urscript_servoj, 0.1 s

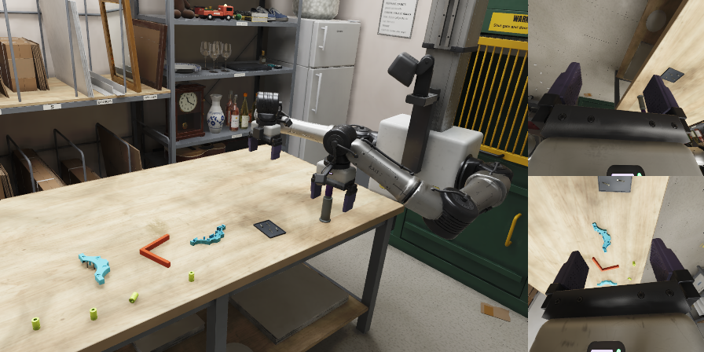R joints 87 79 -58 118 -76 115 -137, 375 -423 336, 0 0 -100, 0 100 0, 94. L joints 91 4 -65 81 87 -115 76, 514 -47 336, -1 0 -100, 0 -100 0, 94. Torso joints 255. Base. Camera 1436 481 834, -70 -59 -39, -67 74 7
servoj([1.5136, 1.3743, -1.0174, 2.0645, -1.3286, 2.0103, -2.3994]) # right
rq_move(0) # right
servoj([1.5875, 0.0701, -1.1294, 1.4110, 1.5131, -2.0096, 1.3318]) # left
rq_move(0) # left
set_torso([0.255])
set_base([0.000, 0.000, 0.0000])

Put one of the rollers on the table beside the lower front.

set_base([-0.003, -0.016, 0.0994])
